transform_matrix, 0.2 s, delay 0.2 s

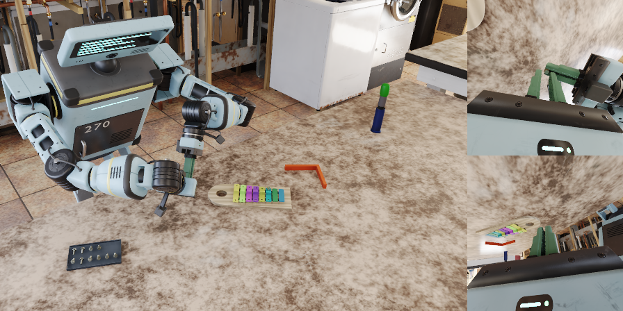R 567 22 120, -43 51 -74, -76 -65 0, 4. L 544 50 151, 36 -43 -83, 53 -64 56, 16. Base. Camera 1482 -535 915, -66 54 -53, 62 78 3
right matrix: 0.480 -0.763 -0.432 0.567 -0.569 -0.646 0.509 0.022 -0.668 0.001 -0.744 0.120; gripper: 0.004
left matrix: 0.769 0.531 0.357 0.544 0.639 -0.640 -0.426 0.050 0.003 0.555 -0.832 0.151; gripper: 0.016
base: 0.000 0.000 0.000

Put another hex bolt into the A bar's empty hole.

right matrix: 0.482 -0.763 -0.431 0.567 -0.569 -0.646 0.509 0.022 -0.667 0.000 -0.745 0.119; gripper: 0.000
left matrix: 0.769 0.531 0.357 0.549 0.639 -0.640 -0.426 0.045 0.002 0.556 -0.831 0.142
